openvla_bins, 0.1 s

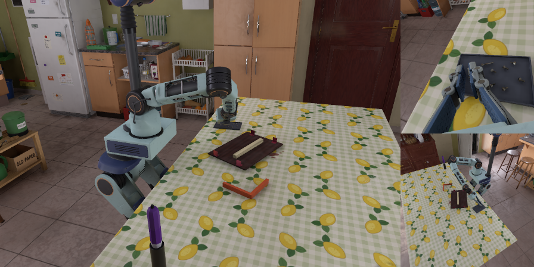R 116 -71 1729, -9 17 98, 99 -8 10, 10. Base. Camera 726, -3 -90 -43

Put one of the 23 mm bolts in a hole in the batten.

128 130 129 128 128 128 18 128 128 128
